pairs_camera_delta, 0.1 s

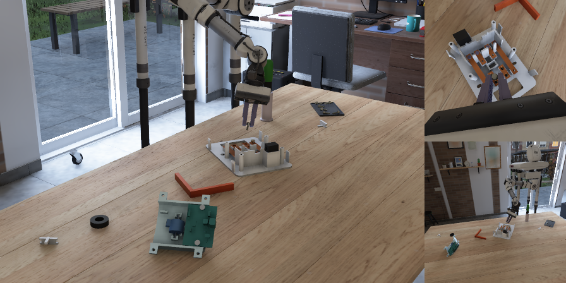R 117 -62 1979, -15 97 -22, -98 -16 -7, 13. Base. Camera 779, 0 -93 -37

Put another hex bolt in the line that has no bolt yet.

position x=-42 y=+6 z=-10 rotation rx=-3.0 ry=+6.3 rz=-3.7 grip=-13 | base forward=+0 left=+0 turn_left=+0.0
